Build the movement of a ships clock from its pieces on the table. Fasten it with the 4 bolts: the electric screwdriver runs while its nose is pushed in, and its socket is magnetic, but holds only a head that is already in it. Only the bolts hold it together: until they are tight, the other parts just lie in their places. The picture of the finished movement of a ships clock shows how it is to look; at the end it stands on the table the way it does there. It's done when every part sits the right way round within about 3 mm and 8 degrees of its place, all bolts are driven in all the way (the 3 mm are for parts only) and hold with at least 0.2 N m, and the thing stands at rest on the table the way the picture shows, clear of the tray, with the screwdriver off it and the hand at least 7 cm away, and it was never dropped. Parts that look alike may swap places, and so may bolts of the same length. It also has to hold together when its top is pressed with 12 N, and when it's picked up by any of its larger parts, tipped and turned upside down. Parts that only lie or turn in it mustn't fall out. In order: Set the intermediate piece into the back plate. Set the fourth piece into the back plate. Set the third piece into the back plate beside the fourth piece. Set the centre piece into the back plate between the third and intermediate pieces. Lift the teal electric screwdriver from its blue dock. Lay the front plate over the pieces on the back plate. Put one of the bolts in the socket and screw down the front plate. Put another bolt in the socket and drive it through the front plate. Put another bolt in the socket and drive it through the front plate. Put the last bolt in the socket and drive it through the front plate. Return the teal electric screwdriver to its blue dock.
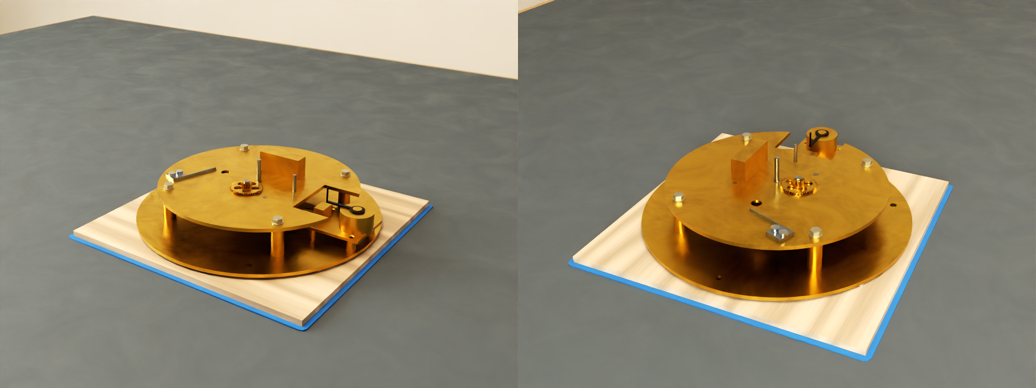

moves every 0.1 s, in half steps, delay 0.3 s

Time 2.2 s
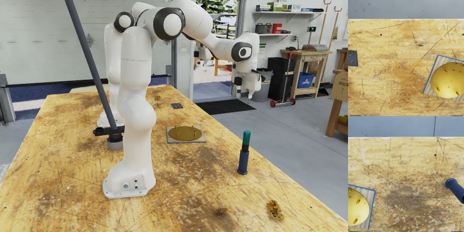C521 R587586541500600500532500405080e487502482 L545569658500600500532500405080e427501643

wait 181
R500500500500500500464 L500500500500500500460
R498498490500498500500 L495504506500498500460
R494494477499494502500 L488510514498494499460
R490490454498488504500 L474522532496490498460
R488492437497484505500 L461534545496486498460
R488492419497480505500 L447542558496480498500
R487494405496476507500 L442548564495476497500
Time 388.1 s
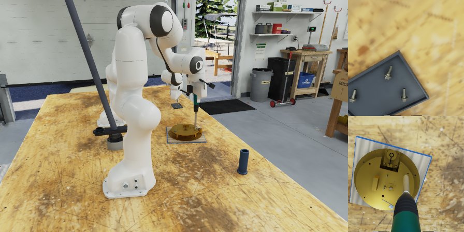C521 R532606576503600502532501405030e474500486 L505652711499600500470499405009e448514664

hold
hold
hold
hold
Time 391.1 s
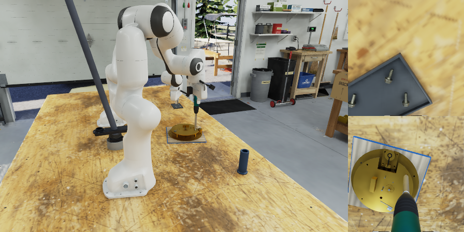C521 R532607576503600501532500405030e474500487 L505653711500600500470500405009e448514664

hold
hold
hold
hold
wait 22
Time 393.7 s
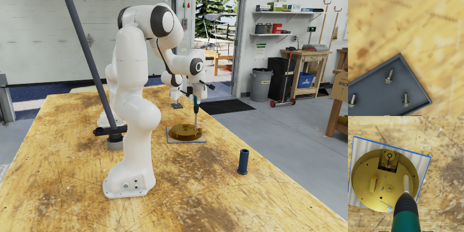C521 R532607576503600501532500405030e474500487 L505653711500600500470500405009e448514664

hold
hold
hold
hold
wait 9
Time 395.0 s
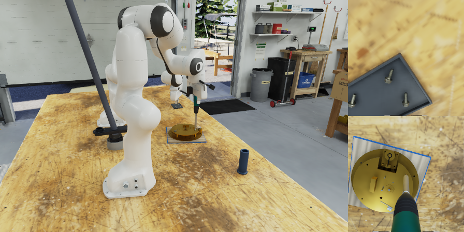C521 R532607576503600501532500405030e474500487 L505653711500600500470500405009e448514664

hold
hold
hold
hold
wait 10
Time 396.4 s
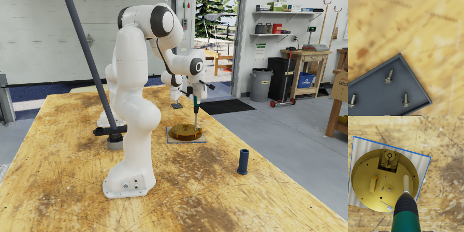C521 R532607576503600501532500405030e474500487 L505653711500600500470500405009e448514664

hold
hold
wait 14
L500500500500500500505
L500504500500496500500
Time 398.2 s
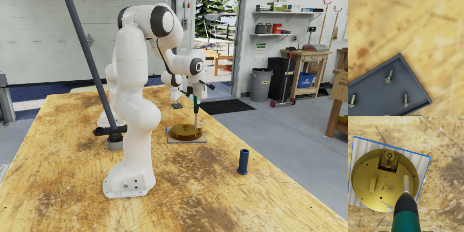C521 R532607576503600501532500405030e474500487 L505653711500600500470500405009e448514664

L500510500500492500500
R500500500 L502516501500486500497
R498504499 L502520501500482500500
R498508499 L502522501500482500500
R499512497 L500520500500484500500
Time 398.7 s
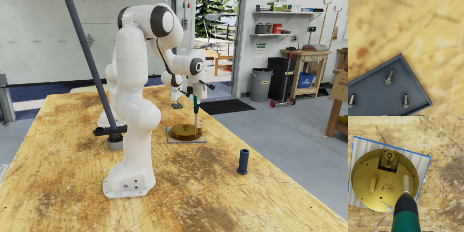C521 R532607576503600501532500405030e474500487 L505654711500600500474500404014e450516665

R499512497 L500514500
R500512496 L502510501500496500500
R499512497 L501506503
R498512499 L499504502
